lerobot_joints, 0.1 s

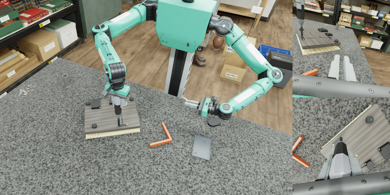R joints 84 20 -82 66 81 -92 41, 731 -114 992, 1 0 -100, 9 -100 0, 32. L joints 28 61 -51 102 149 -55 82, 490 198 927, 0 -99 -14, -100 0 2, 9. Torso joints 665. Base. Camera 1359 272 1751, -67 -25 -69, -40 91 6
{"right_j1.pos": 83.7, "right_j2.pos": 19.8, "right_j3.pos": -81.7, "right_j4.pos": 66.2, "right_j5.pos": 81.5, "right_j6.pos": -92.4, "right_j7.pos": 40.8, "right_grip.pos": 29, "left_j1.pos": 28.3, "left_j2.pos": 60.7, "left_j3.pos": -51.4, "left_j4.pos": 101.7, "left_j5.pos": 148.8, "left_j6.pos": -55.0, "left_j7.pos": 81.9, "left_grip.pos": 8, "t1.pos": 665.0, "forward.pos": 0.0, "left.pos": 0.0, "turn_left.pos": 0.0}

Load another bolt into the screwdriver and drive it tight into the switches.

{"right_j1.pos": 83.8, "right_j2.pos": 19.7, "right_j3.pos": -81.8, "right_j4.pos": 66.1, "right_j5.pos": 81.6, "right_j6.pos": -92.6, "right_j7.pos": 40.8, "right_grip.pos": 20, "left_j1.pos": 28.3, "left_j2.pos": 60.7, "left_j3.pos": -51.4, "left_j4.pos": 101.7, "left_j5.pos": 148.8, "left_j6.pos": -55.0, "left_j7.pos": 81.9, "left_grip.pos": 9, "t1.pos": 665.0, "forward.pos": 0.0, "left.pos": 0.1, "turn_left.pos": 0.0}
